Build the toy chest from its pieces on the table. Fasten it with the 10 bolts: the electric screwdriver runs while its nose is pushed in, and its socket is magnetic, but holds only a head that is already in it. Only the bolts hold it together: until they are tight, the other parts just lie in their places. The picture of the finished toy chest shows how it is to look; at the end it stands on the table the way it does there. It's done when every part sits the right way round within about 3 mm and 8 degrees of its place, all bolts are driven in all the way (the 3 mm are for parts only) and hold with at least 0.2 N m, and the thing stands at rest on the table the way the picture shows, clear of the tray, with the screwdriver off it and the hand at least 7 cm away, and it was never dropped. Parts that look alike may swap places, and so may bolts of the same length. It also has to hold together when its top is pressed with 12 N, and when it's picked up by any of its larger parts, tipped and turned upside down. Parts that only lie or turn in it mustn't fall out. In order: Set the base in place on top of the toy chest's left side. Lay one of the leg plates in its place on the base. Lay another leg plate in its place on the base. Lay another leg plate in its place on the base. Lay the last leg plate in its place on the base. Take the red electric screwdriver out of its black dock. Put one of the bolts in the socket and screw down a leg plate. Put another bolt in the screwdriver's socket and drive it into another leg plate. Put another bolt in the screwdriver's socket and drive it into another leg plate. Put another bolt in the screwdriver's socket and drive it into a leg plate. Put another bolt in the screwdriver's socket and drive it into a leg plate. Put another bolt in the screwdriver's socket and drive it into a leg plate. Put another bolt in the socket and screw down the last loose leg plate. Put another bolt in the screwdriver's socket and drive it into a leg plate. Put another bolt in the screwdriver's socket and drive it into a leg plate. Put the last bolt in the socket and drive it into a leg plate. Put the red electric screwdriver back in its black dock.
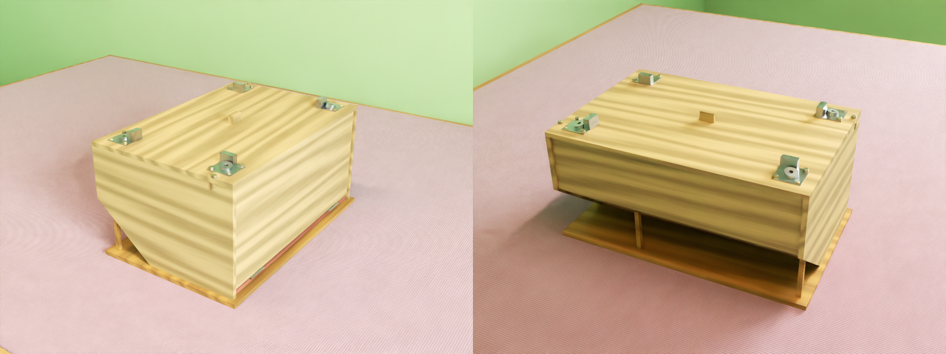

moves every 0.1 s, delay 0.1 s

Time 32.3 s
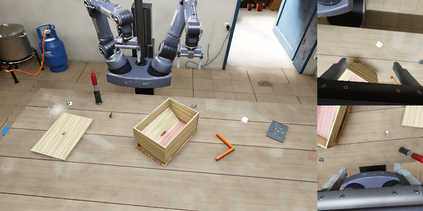C542 R462665525500600499400500509110e413607587 L547684539500600500600500491110e547610616

R499499501 L499499501
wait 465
R500496501e500496500 L500495501e500496500
R500489501e500489500 L500488501e500489500
R499481501e500481500 L499481501e500481500
R499475502e500475501 L499476501e500475500
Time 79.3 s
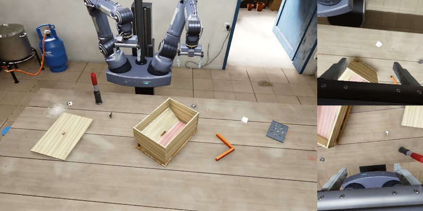C542 R462662525500600499400500509110e413605587 L548680539500600500600500491110e547608616

R499471502e500470500 L499471501e500470500
R499468501e499466500 L500468502e500466500
R499467501e499463499 L499467501e501463500
R500468501e499460499 L499468501e503461499
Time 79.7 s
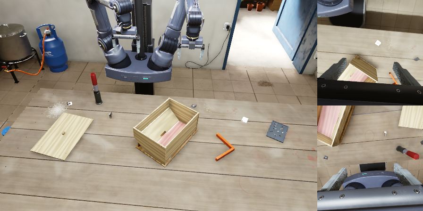C542 R462649525500600499400500509110e413595587 L548668539500600500600500491110e546598616

R500472501e498460498 L499472501e504461499
R500478501e498463498 L500478502e505464499
R499484501e497469498 L499484502e505469499
R499492501e497478498 L499492502e505479499
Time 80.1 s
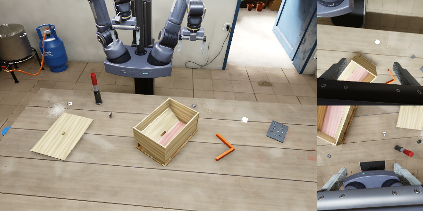C542 R462639525500600499400500509110e414585587 L548657539500600500600500491110e546588616

hold
hold
hold
hold
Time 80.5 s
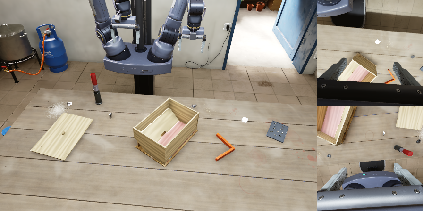C542 R462638525500600499400500509110e413579587 L548657539500600500600500491110e547583616

hold
hold
hold
B504504500
B513514500
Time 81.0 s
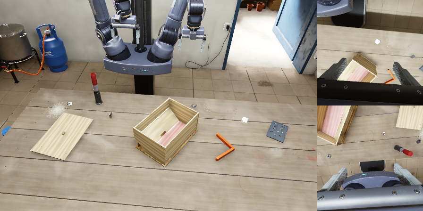C542 R462637525500600499400500509110e413580587 L548656539500600500600500491110e547583616

B524526500
L503501497 B532536500
B536539500
B532535500
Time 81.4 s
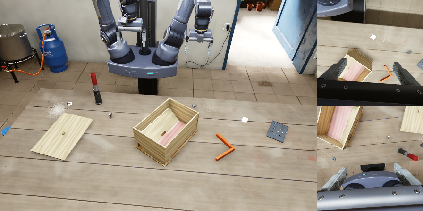C542 R472637514500600499400500509110e422580577 L558656528500600500600500491110e556583607

B525527500
B513515500
hold
R497499504
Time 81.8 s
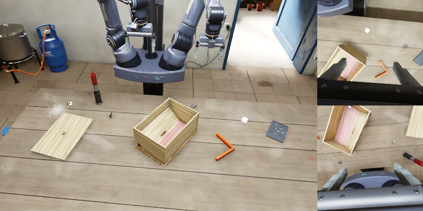C542 R482638504500600500400500509110e432579566 L568657517500600500600500491110e566583595

hold
hold
hold
hold
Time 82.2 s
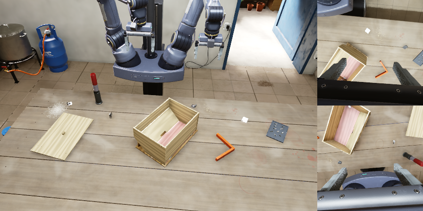C542 R481638504500600499400500509110e432580566 L567656518500600500600500491110e566583595

hold
hold
hold
hold
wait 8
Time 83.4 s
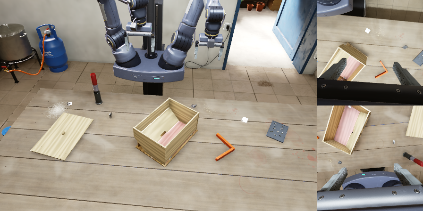C542 R481638505500600499400500509110e432580566 L567656518500600500600500491110e566583595

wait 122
R499498501 L499498501
R499493501 L500493501
R495492500500500500496 L503492501499501500495
R486500498500501500500 L511502499498502501500
R476511494500501500490 L520516496496504502488
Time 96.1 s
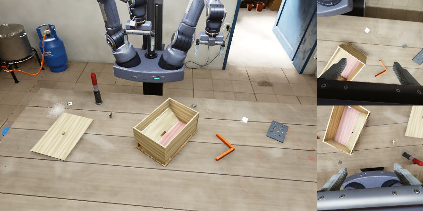C542 R480636504500600499400500509110e432580566 L568654518500600499600500490108e566583596

R467524491500502500500 L527530494495505503500
R462531489500502500494 L531538493494506504494
R460535489500502500500 L533541493493506503500
R461534490500502500495 L533540493492506503493
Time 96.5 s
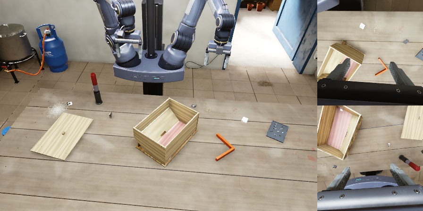C542 R466646500500600500401500512094e427580567 L580668515494600492598504483092e566582592

R462534491499502500500 L531540493493506503500
R462534490499502500494 L532541492493506502493
R462534489500502500500 L532541492492506502500
R462533489500502500494 L532540492492506502493
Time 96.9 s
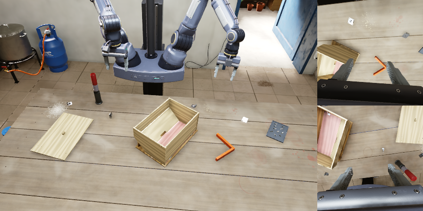C542 R450661495500600499401500515083e423581566 L593685512489598483596506474078e567581578

R461533490 L533541492493506502500
R460534491499502500495 L533541492493506502493
R462534490499502500500 L532540493492506502500
R461534490500502501494 L534541493491506501494
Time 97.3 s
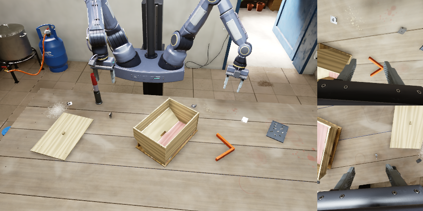C542 R434676490500600499402501517072e420583561 L607702508484595475593507465064e574587558

R462534490500502501500 L534541493491506501500
R461535490499502500494 L533541492492506502493
R462535490499502500500 L532539492492506502500
R460535490500502500495 L532539491492505501493
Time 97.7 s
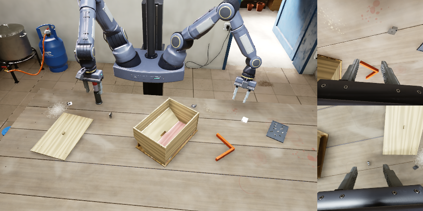C542 R418690485500600499402500520060e418587552 L621720505478592466589505456051e589601547

R461534490500502500500 L531538492492505501500
R460535490499502500494 L528537493492505501500
R461534490499502500500 L519530495494503501500
R461534490499502500494 L511523497496501500500
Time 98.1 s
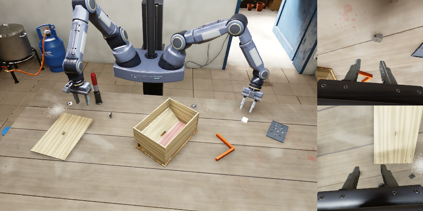C542 R402705481500600500403500523049e412595541 L634736502474587459586501449044e604621544

R459536490500503500500 L505518499
R460535490500502500494 L501513500499500500503
R460534489499502500500
R460534489499502501495 L499501501
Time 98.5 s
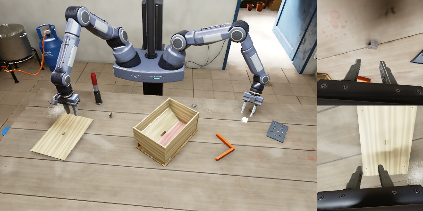C542 R385720476500600500403500526037e405607532 L636743501473586457585500448044e608629544

R462533490499502501500 L500499501500500499496
R466531491500502500500
R475527494
R484523497 L499499501500500500505
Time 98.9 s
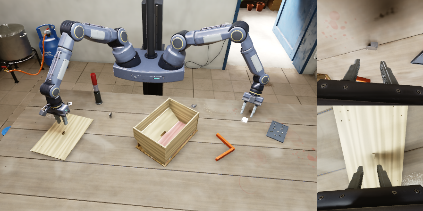C542 R370734471500600500404500528032e397622525 L636743501474586457586500448047e609630544

R494516499
R498512500499501501503
hold
hold
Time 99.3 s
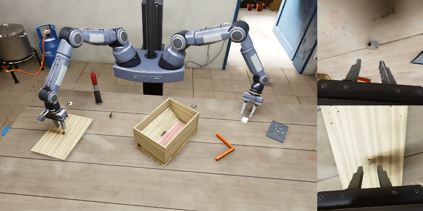C542 R368741470499600500404499529032e394630523 L636743501474586457586500448042e609630544

R500499501
R500500501500500500497
hold
hold
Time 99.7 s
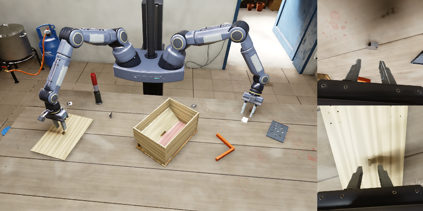C542 R368741471499600499404499529035e394630523 L636743501474586457586500448042e608630544

R499499501
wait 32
R500500501
R500504501
R501510501500499499500
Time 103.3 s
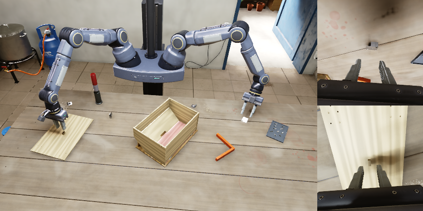C542 R368741471499600499404499529030e394630523 L636743501474586457586500448042e609630544

R501516501
R500519501
R500517501
R500513501
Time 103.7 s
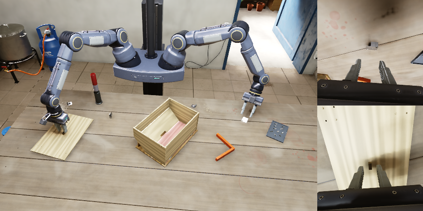C542 R368748471500600500404500528030e393634521 L636743501474586457586500448042e609630544

R500510501
R500509501
R500506501
hold
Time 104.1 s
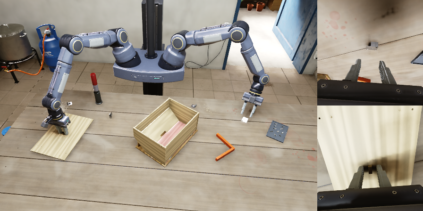C542 R368752471500600500404500528030e393638520 L636743501474586457586500448042e609630544

hold
R499499501500500499470
hold
hold
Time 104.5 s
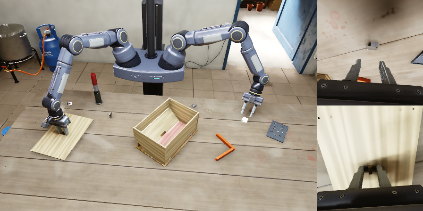C542 R368753471501600500404501528030e393638520 L636743501474586457586500448042e609630544

hold
hold
hold
hold
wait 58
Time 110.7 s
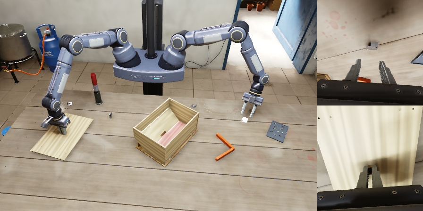C542 R368753471501600500404501529008e392639520 L636743501474586457586500448042e609630544

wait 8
R500498501
R500493501
R501486500499500500500
R504477499498499500500
R510471497496498499500
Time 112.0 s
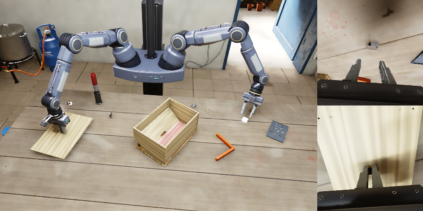C542 R368749471501600499404501528008e393636521 L636743501474586457586500448042e608630544

R521467493492496498500
R531467490488495497500
R538467487486493496500
R541466486485492496500
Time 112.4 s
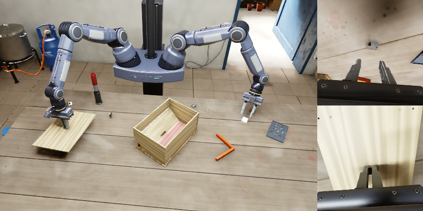C542 R379736467504599486403507522008e394624526 L636743501474586457586500448042e609630544

R542466486484492497500
R543465486483493497500
R543465486482493497500
R542465486482493498500
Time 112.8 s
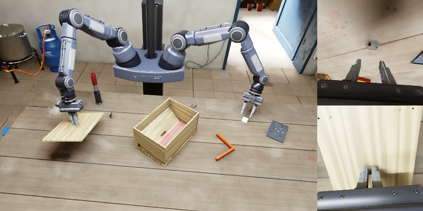C542 R397722461511593464401515508008e395612534 L636743501474586457586500448042e609630544

R541465487483493498500
R542464486483492499500
R541466486483493499500
R543465485482494499500
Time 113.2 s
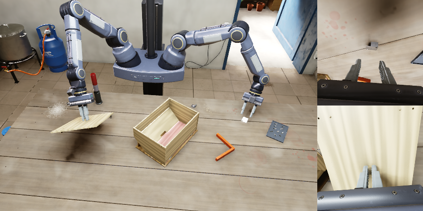C542 R414708455517581443402516493008e396605541 L636743501474586457586500448042e608630544

R542465486482494500500
R541465487482494501500
R539466488483495501500
R534469490485496500500
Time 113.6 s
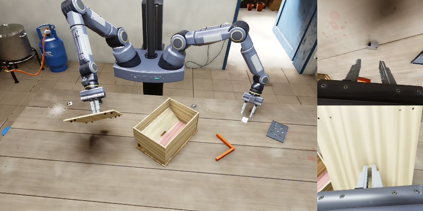C542 R432693448523564426403513481008e398601544 L636743501474586457586500448042e608630544

R525477493488497500500
R516485496492498500500
R507493498
hold
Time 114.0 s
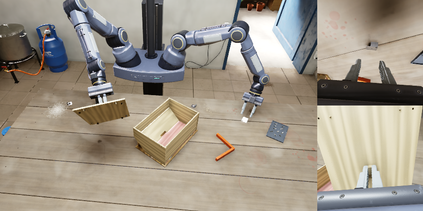C542 R442685445525552419403509476008e400600543 L636744501474586457586500448042e608630544

hold
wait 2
R499498502499500500500
hold
hold
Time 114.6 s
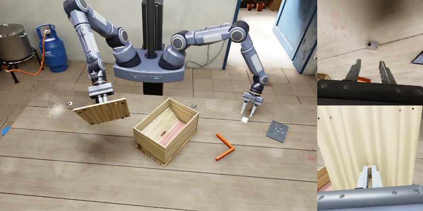C542 R442685445525552419403509476008e401600543 L636743501474586457586500448042e608630544

R499499501
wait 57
R502500502501500500500
R508500503504501499500
R518501506508503497500
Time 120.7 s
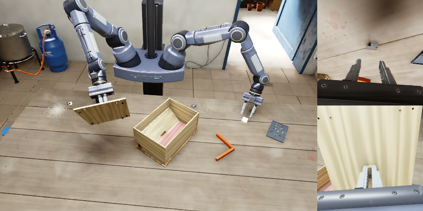C542 R443685445525553419403509476008e401600543 L636743501474586457586500448042e608630544

R529502509512506496500
R536504510515507496500
R538503510516508496500
R538504511516508496500
